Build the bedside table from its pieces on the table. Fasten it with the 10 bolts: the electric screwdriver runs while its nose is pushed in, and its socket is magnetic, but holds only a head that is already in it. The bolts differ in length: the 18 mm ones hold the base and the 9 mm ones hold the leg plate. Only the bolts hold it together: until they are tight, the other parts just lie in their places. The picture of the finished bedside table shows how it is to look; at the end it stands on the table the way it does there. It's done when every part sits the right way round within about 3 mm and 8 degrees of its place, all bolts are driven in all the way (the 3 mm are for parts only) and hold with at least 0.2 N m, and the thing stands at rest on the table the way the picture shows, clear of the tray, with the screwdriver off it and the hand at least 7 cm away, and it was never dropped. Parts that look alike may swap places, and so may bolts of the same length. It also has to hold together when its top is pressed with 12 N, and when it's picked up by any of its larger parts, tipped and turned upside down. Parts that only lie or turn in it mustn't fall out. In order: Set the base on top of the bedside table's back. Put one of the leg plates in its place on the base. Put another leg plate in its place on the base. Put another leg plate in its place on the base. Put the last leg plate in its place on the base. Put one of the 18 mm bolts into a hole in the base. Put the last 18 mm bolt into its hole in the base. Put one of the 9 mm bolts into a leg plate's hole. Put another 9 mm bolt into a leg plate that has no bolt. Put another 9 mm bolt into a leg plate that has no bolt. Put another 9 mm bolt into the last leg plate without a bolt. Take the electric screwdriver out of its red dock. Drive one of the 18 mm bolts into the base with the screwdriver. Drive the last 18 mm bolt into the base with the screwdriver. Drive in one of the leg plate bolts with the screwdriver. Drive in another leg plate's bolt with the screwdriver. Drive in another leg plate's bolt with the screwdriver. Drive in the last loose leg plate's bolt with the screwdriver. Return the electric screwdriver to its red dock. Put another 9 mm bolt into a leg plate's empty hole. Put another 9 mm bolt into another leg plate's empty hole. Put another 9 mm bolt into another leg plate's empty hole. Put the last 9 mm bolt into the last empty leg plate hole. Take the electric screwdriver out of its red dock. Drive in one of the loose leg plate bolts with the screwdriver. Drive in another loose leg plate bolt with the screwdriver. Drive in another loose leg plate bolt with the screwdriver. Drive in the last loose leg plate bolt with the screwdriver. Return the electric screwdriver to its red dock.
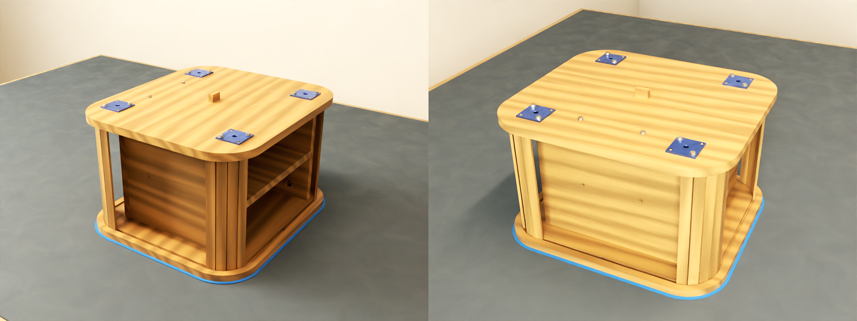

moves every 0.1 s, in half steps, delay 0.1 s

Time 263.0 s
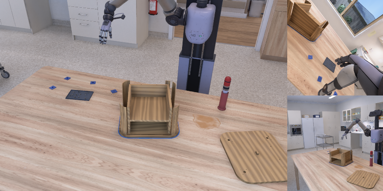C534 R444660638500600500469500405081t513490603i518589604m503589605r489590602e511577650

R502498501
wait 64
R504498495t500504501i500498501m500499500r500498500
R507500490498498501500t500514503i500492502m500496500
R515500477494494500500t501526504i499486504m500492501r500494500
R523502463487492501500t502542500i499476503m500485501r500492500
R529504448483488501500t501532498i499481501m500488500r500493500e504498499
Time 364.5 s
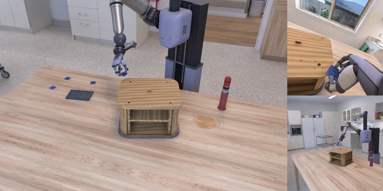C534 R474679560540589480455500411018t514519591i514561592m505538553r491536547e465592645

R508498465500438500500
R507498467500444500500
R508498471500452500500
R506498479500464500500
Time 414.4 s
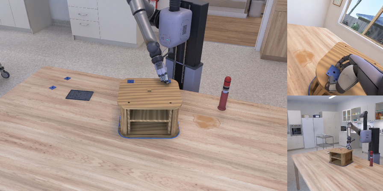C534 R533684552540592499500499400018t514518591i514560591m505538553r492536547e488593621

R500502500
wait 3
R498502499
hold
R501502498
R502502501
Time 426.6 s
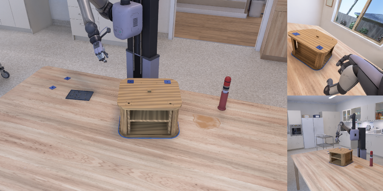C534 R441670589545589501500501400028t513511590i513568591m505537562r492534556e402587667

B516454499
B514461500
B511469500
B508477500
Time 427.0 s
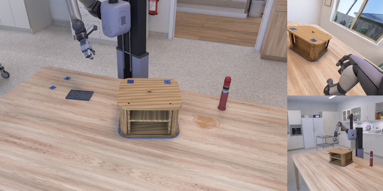C534 R426670595545589501500501400028t513511590i513568591m505537562r492534556e386587674

B505485500
hold
hold
hold
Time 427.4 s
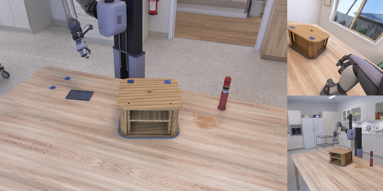C534 R423670597545589501500501400028t513511590i513568591m505537562r492534556e382587676

hold
hold
hold
hold
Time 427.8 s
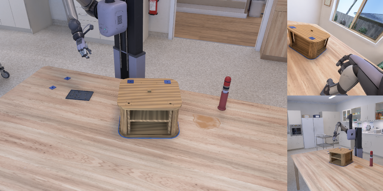C534 R423670597545589501500501400028t513511590i513568591m505537562r492534556e382587676

hold
hold
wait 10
R497504503500498500500
R492510508500494500500
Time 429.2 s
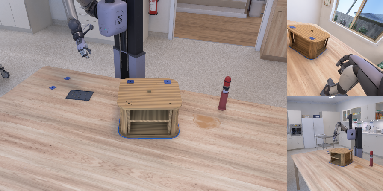C534 R423670597545589501500501400028t513511590i513568591m505537562r492534556e382587676

R477526516500486500500
R458544525500476500500
R438562537500466500500
R423574545500458500500
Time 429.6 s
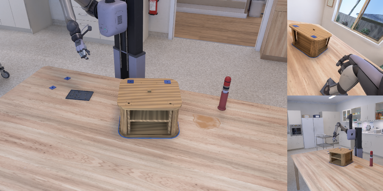C534 R418675600545589506511501401028t513511590i513568591m505537562r492534556e373593677

R418582550500454500500
R416586553500452500500
R416586553500450500500
R417588552500450500500
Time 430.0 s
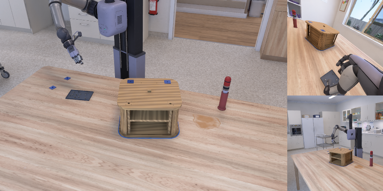C534 R406686607543589515533500406028t513511590i513568591m505537562r492534556e359608681

R417586552500450500500
R416586553500450500500
R416586555499450502500
R416588555499452502500
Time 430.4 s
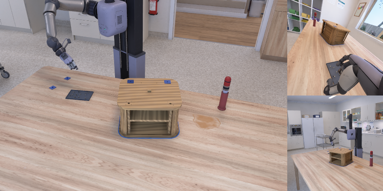C534 R393700616537589526557500418028t513511590i513568591m505537562r492534556e353622683

R416588555500452500500
R416588555502452501500
R421584553502452501500
R426578548502456501500
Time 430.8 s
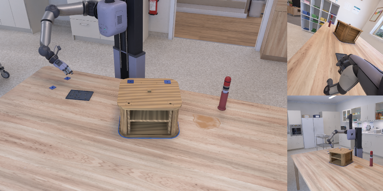C534 R379714624529589534577499436028t513511590i513568591m505537562r492534556e352635682

R439562539500462500500
R456544529499472502500
R474526518499482502500
R487514509
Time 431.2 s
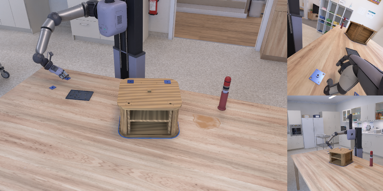C534 R369724630522589539588499452028t513511590i513568591m505537562r492534556e355643679

hold
hold
hold
hold
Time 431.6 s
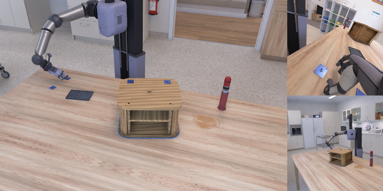C534 R367725631521589540589500454028t513511590i513568591m505537562r492534556e355644679

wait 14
R503500503502500499500
R506504508505500497500
R510510517507500496500t500501500i500499500
R513518527512500495500
R515522529514500494500
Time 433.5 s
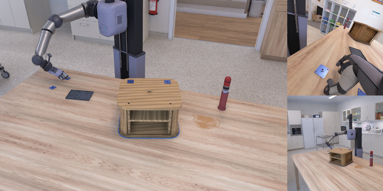C534 R368726633522588542589500454028t513511590i513567591m505537562r492534556e355645679

R514522525512498493500
R510518515
R506516508504500499500
R503512505
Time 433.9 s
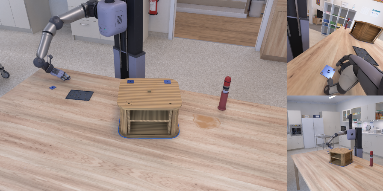C534 R370730637525584548589500455027t513512590i513567591m505537562r492534556e356649678

R501510502
R502508501500500500500
R502506501
hold
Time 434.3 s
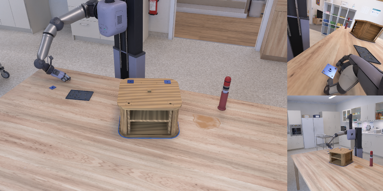C534 R370731637524584548589500455027t513512590i513567591m505537562r492534556e357650678

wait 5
Rt499500500i500500501
hold
R502502501t500502500
Rt500503500i500497500m500500499r500500499
Rt500506500i501494499m500500497r500500497
R502502501
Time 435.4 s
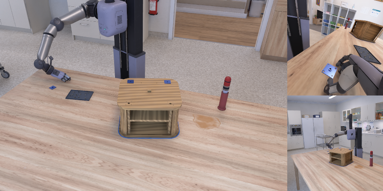C534 R370731637525584548589500455024t514514590i513564591m505537561r492534555e357650678

Rt500505499i501495499m500500497
Rt500504499i500497499m500500497r500500498
Rt500504499r500500498
Ri500497500m500500497r500500498
